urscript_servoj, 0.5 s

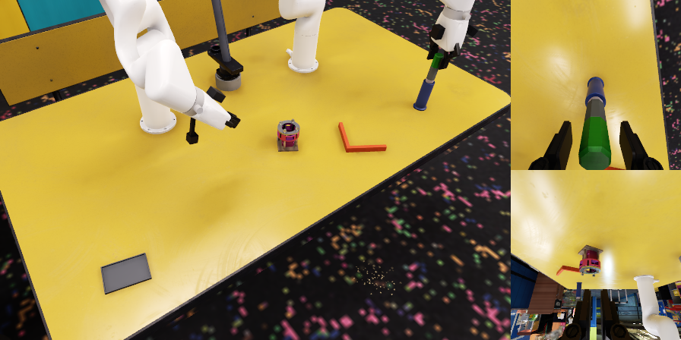R joints 25 -22 -32 150 40 60 61, 387 -230 949, 0 71 -71, -100 0 0, 11. L joints 10 8 -32 113 5 60 49, 526 506 964, 0 0 -100, 96 -29 0, 55. Camera 1148 -682 1674, -56 40 -73, 57 82 1
servoj([0.4416, -0.3775, -0.5656, 2.6217, 0.6895, 1.0411, 1.0682]) # right
rq_move(223) # right
servoj([0.1750, 0.1329, -0.5608, 1.9740, 0.0836, 1.0530, 0.8551]) # left
rq_move(98) # left

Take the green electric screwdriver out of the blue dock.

servoj([0.1744, 0.1412, -0.5576, 2.0060, 0.0855, 1.0073, 0.8544]) # left
